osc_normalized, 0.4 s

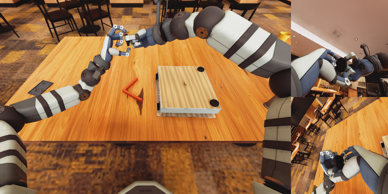R 575 74 331, -16 98 -15, 83 5 -56, 23, tips 13 15 90, 14 63 91, 5 37 53, -9 36 47. L 578 59 332, 15 -98 16, -57 -21 -79, 31, tips 13 -9 91, 13 -69 92, 5 -36 58, -8 -34 52. Base. Head 0 50. Camera 132 1 551, 64 0 -77, 0 -100 0

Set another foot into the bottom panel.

[0.001, -0.064, -0.015, -0.028, -0.026, 0.014, 0.82, 0.000, 0.000, 0.000, 0.000, 0.000, 0.000, 0.000, 0.000, 0.000, 0.000, 0.000, 0.000, -0.048, 0.258, -0.049, 0.068, 0.030, 0.012, 0.21, 0.000, 0.000, 0.000, 0.000, 0.000, 0.000, 0.000, 0.003, 0.014, 0.000, -0.001, 0.008, 0.000, 0.000, 0.000, 0.000, 0.000]
